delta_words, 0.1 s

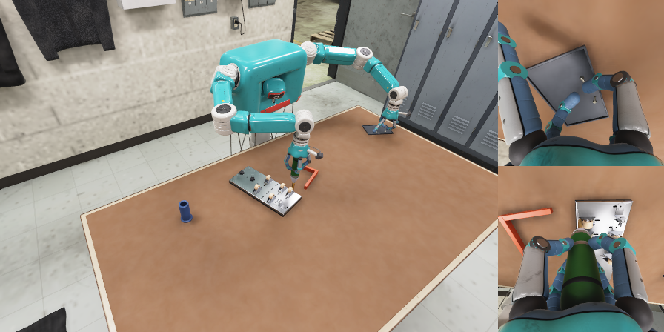R 189 736 859, -3 100 -1, -100 -3 -6, 28, tips 0 -21 122, 22 0 122, 0 20 123, -19 0 122. L 781 869 1360, 0 100 0, 48 0 -88, 10, tips 0 12 111, 96 0 109, 0 -11 111, -95 0 110. Base. Camera 895, 0 65 76, 100 0 0

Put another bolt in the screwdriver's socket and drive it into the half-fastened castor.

R left 1 down 7 tipaway 0 close 15t500530481i457497462m501457463r541497463 L near 1 open 1t500500500i501500499m500500500r498500498 B500500500
